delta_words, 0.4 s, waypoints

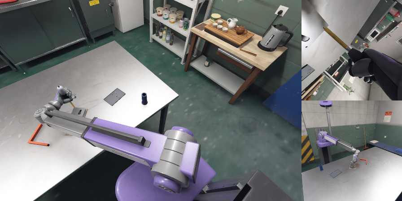R -493 739 578, 80 12 59, -61 17 78, 0, tips 36 65 102, 19 31 73, 5 29 74, -8 26 69, -20 27 70. Base. Head -38 55. Camera 894, 0 82 57, 100 0 0

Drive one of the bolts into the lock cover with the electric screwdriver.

R right 2 down 3 tipaway 1 tipright 1t498504498i501499491m500500499r499503483l502500479 B500500500
